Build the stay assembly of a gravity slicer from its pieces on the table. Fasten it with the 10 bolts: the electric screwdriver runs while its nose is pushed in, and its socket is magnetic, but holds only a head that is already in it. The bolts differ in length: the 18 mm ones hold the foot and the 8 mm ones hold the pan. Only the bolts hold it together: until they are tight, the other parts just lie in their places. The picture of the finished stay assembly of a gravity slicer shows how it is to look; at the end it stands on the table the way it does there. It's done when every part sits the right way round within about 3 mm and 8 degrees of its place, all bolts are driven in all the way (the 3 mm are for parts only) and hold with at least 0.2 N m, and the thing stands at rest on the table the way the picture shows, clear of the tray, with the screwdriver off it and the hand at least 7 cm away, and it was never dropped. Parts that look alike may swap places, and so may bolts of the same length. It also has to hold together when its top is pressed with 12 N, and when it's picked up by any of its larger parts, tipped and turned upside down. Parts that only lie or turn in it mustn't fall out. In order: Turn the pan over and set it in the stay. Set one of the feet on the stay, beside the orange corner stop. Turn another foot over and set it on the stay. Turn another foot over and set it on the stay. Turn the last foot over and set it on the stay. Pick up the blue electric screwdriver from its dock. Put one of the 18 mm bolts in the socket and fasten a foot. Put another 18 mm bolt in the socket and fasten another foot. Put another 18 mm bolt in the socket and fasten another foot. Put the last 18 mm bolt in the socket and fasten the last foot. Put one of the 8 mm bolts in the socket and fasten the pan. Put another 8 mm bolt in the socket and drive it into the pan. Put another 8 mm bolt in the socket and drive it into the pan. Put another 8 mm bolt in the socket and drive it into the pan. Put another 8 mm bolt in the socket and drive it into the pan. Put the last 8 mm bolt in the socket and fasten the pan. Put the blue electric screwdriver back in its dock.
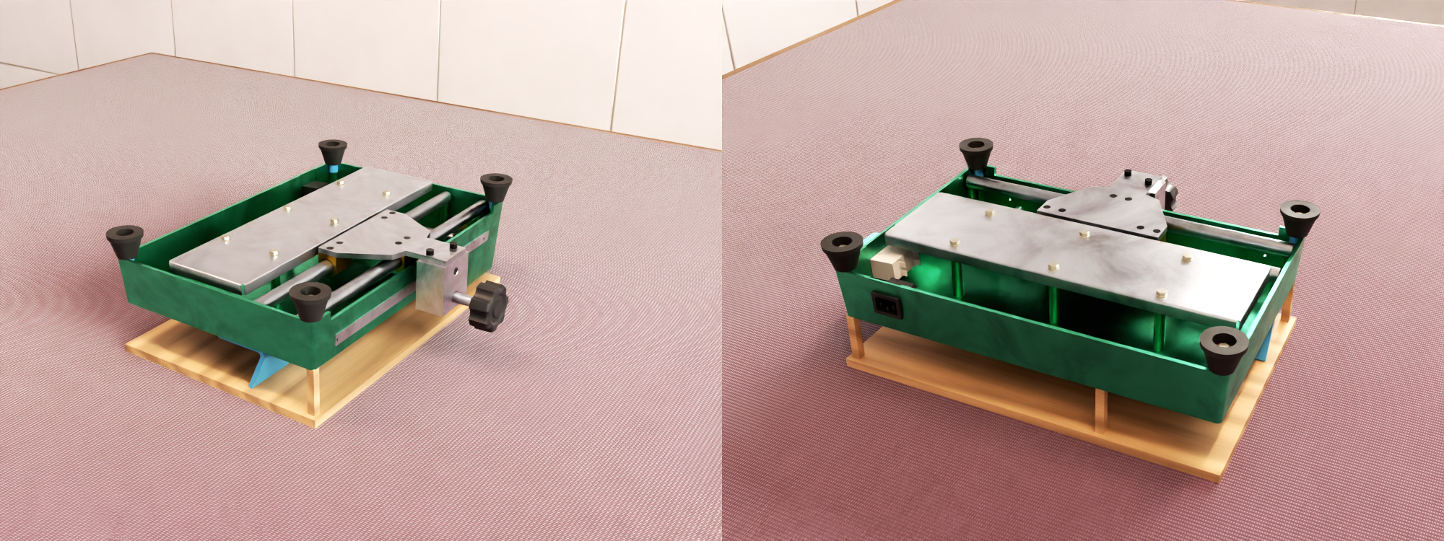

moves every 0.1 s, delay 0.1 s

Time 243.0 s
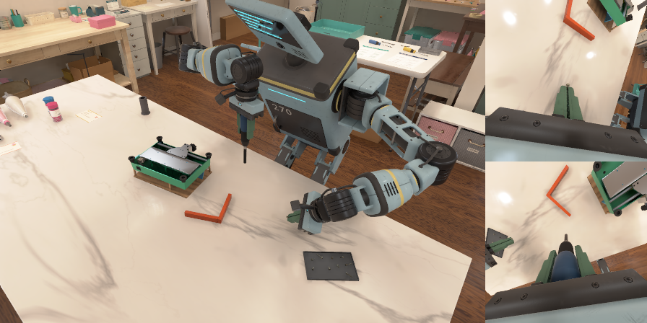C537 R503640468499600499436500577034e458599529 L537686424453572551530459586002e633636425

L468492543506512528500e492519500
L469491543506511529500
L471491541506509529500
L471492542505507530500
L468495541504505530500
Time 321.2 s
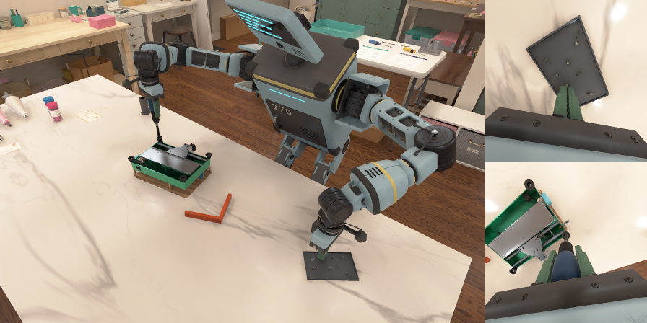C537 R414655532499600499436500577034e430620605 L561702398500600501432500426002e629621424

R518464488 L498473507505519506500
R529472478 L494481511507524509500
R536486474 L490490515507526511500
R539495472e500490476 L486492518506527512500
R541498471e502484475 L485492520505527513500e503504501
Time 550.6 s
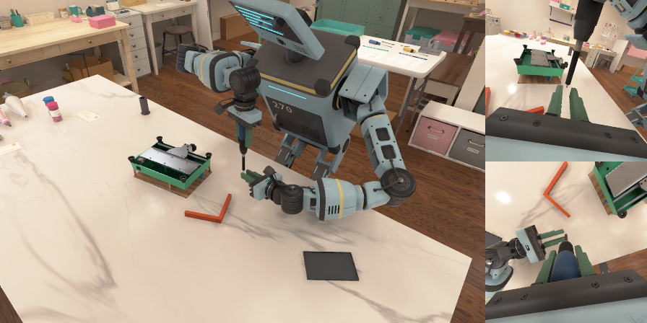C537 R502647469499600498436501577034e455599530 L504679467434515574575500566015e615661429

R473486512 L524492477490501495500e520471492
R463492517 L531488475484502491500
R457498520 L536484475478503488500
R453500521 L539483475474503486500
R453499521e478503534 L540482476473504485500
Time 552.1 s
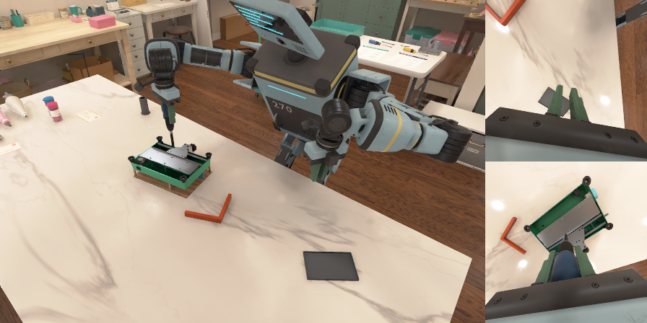C537 R433645501499600498436501577034e430607576 L558654430495600505594503535015e635617427

R463505518 L505498497
R471512514 L501500499499501499500
R481513509 L500500499
R491510504
R498505501
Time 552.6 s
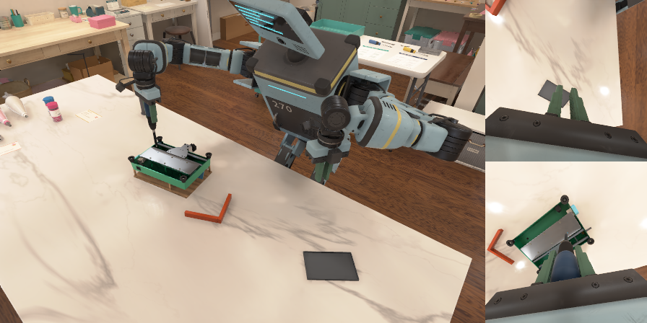C537 R417650509499600498436501577034e429610584 L560653429499600500594501533015e635615426

hold
R500499500
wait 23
R500500501
R500502501
R501505501
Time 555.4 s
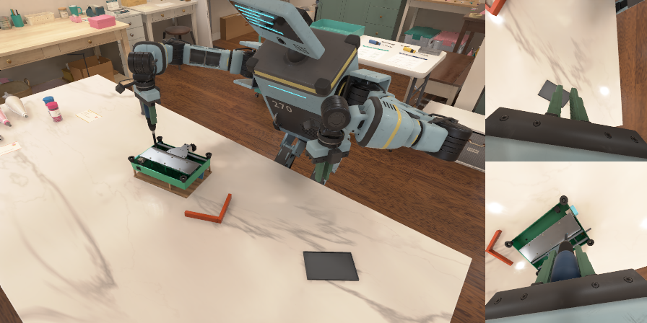C537 R416651509499600498436501577034e428611585 L560653429499600500594501533015e635615426

R502509501
R502511502
R501511502
R501509502
R500505501
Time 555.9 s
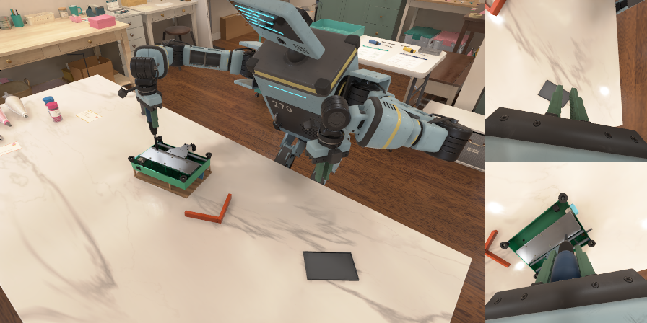C537 R417656510499600498436501577034e428613586 L560653429499600500594501533015e635615426

R500503500
R500502500
R500502500
hold
R499501500
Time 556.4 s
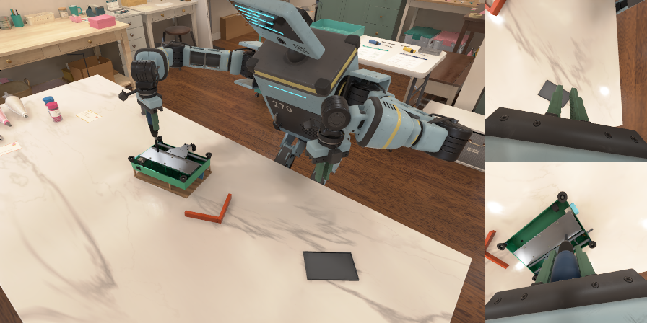C537 R417658510499600498436501577034e428614587 L560653429499600500594501533015e635615426

hold
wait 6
R500502500
R500503500
R500503500
R500503500
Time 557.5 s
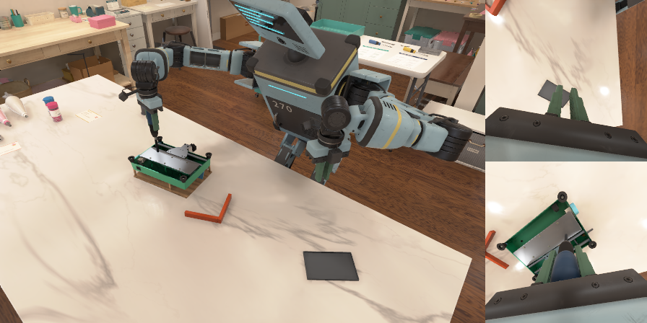C537 R417658510499600498436501577034e428615587 L560653429499600500594501533015e635615426

R500504500
R501504500
R501504500
hold
R500504500
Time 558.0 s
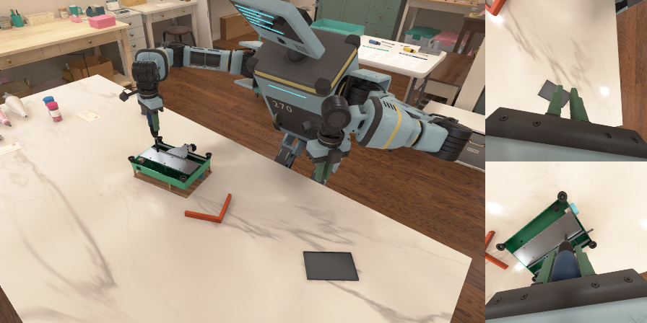C537 R417659510498600498436500577034e428615587 L560653429499600500594501533015e635615426

hold
R500504500
hold
hold
R501504500
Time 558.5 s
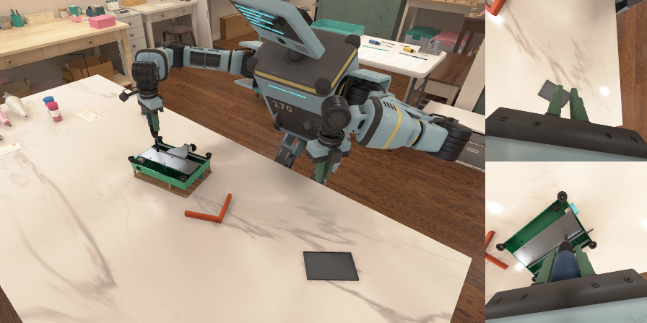C537 R417659510498600498436500577034e428615587 L560653429499600500594501533015e635615426

hold
hold
hold
hold
hold
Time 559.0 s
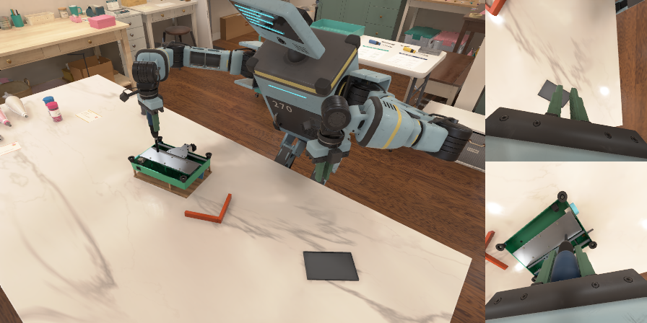C537 R417659510498600498436500577034e428615587 L560653429499600500594501533015e635615426

hold
hold
hold
hold
hold
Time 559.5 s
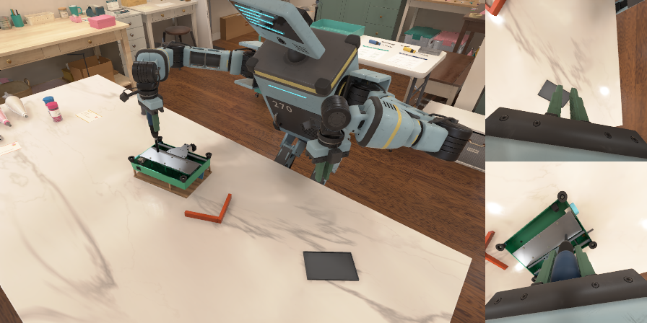C537 R417659510498600498436500577034e428615587 L560653429499600500594501533015e635615426

R500504500
hold
hold
hold
R500504500
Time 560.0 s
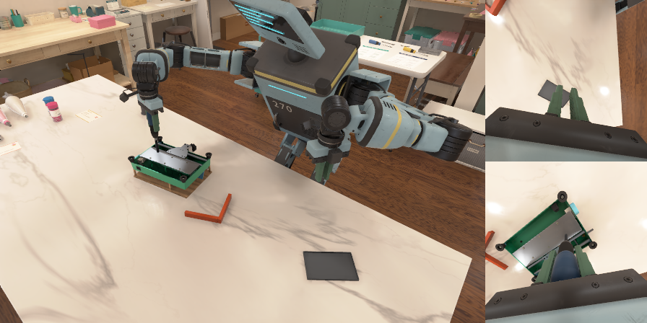C537 R417659510498600498436500577034e428615587 L560653429499600500594501533015e635615426

hold
R500504500
hold
R500504500
R499504500
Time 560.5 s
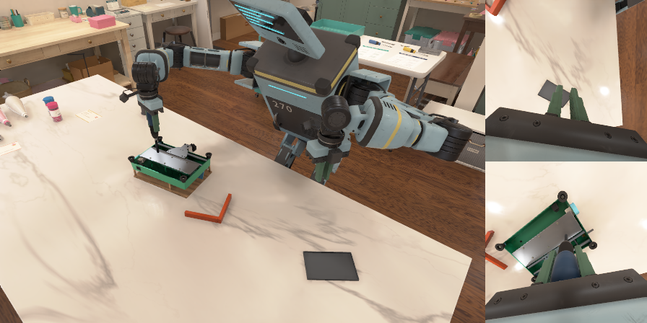C537 R417659510498600498436500577034e428615587 L560653429499600500594501533015e635615426

hold
hold
hold
hold
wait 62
R500501500
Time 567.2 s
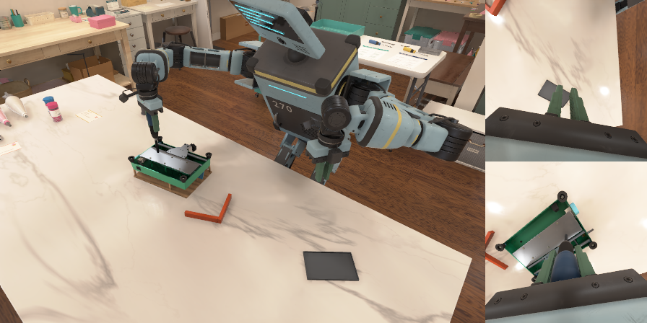C537 R417660510499600498436501577034e428615587 L560653429499600500594501533015e635615426

R501495501
R500485503500502500500e501491502
R498472507500503500500 Le499502499
R493471520501506500500
R486484536501509500500
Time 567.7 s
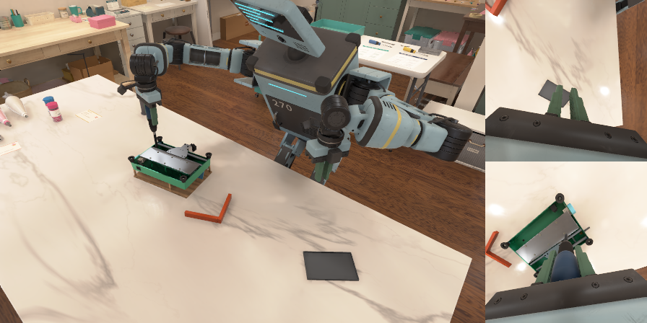C537 R416652513499600498439501579034e428612588 L560653429499600500594501533015e634615426

R481494547500511500500
R482499550500512500500
R483501549500512500500
R482502546500512500500
R481502545500512500500
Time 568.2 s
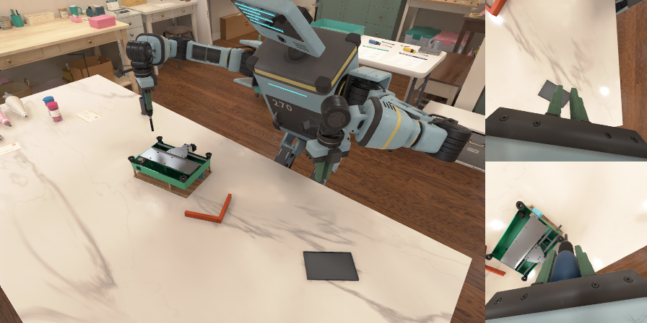C537 R407650538498600498457501590034e431614608 L560653429499600500594501533015e634616426

R482501546501512500500
R483500546501512500500
R483500547500512500500
R484499548500512500500
R484498548500512500500
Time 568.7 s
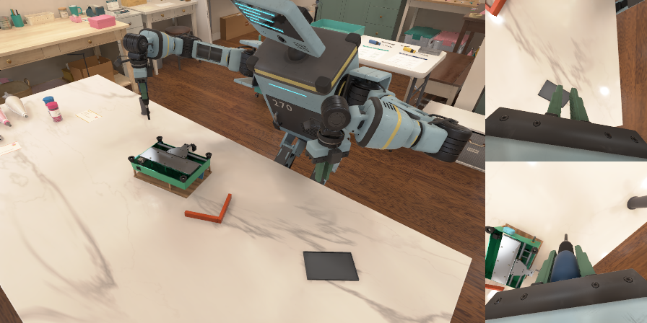C537 R397651564498600499479500598034e437618625 L560653429499600500594501533015e634616426

R483498547500512500500e512509520
R482499548501512500500
R483498548501512500500
R484498547500512501500
R483499546500512501500e508507511
